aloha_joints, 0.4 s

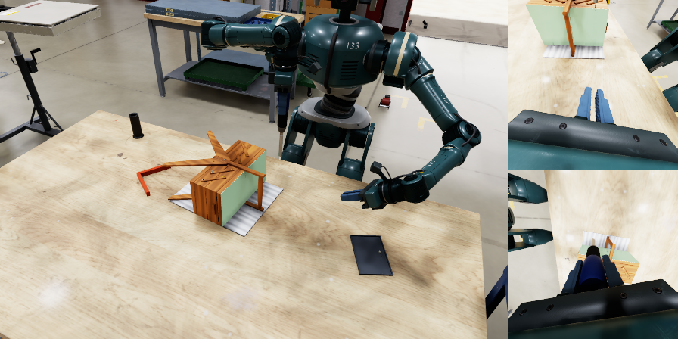R joints 106 24 -83 96 -74 101 -32, 425 -56 366, 0 1 -100, 96 29 0, 35. L joints 42 49 -50 82 -63 76 -95, 457 182 132, -13 -82 -56, -96 25 -14, 9. Torso joints 412. Base. Camera 1315 269 860, -72 -34 -61, -43 90 1
[0.732, 0.857, -0.867, 1.436, -1.098, 1.331, -1.651, 0.08, 1.847, 0.416, -1.451, 1.678, -1.284, 1.758, -0.556, 0.31, 0.412, 0.000, 0.000, 0.000]

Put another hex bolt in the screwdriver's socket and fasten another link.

[0.863, 0.844, -0.951, 1.359, -1.300, 1.436, -1.720, 0.09, 1.884, 0.611, -1.475, 1.755, -1.261, 1.783, -0.963, 0.01, 0.412, 0.000, 0.000, 0.000]
